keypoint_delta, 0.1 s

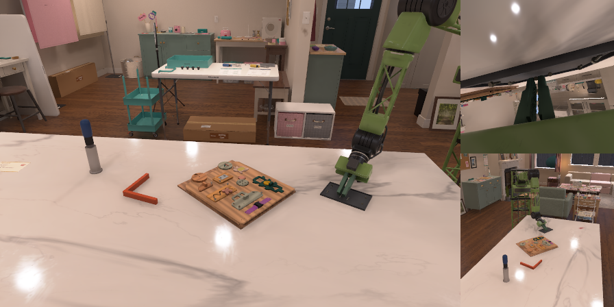R 371 582 828, -53 55 -65, 78 0 -63, 6. Base. Camera 593, 0 45 89, 100 0 0

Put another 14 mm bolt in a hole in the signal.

R499485500505500495496500502 B500500500
